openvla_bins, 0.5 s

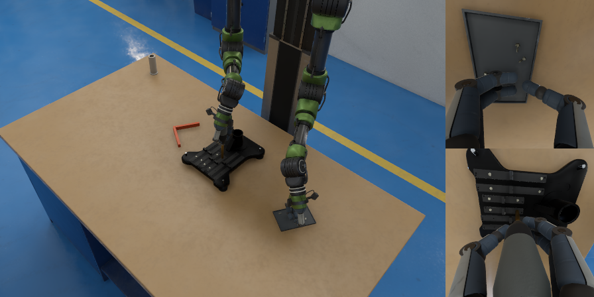R 0 -41 1690, -1 65 76, 56 -62 54, 19, tips 0 -23 144, 12 13 146, -12 13 147. L 281 283 1568, 1 76 65, 27 62 -73, 6, tips 0 12 129, 12 -11 131, -12 -11 131. Base. Camera 1330, 2 -70 -71

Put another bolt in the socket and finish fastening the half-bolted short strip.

128 131 131 128 128 128 8 128 128 128 128 128 128 128 128 128 128 128 128 128 128 128 14 128 128 128 128 128 128 128 128 128 128 128 128
